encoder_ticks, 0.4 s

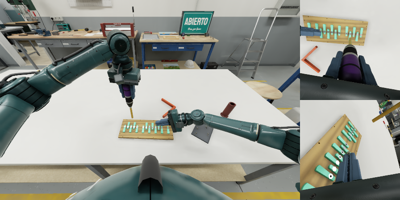R joints 55 46 -85 93 136 -28 30, 458 -44 69, 14 90 -42, 45 32 83, 2. L joints 84 26 -67 95 85 -110 57, 466 96 266, 2 0 -100, 17 98 0, 32. Torso joints 380. Base. Head 0 42. Camera 113 0 555, 74 0 -67, 0 -100 0
2670,2568,1077,3109,3590,1727,2389,2,2998,2346,1284,3134,3020,795,2697,32,380,0,0,2048,2050,2526

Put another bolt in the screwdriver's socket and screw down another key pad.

2514,2468,1242,3047,3649,1696,2624,0,3000,2345,1285,3134,3021,793,2698,0,380,0,0,2048,2050,2526
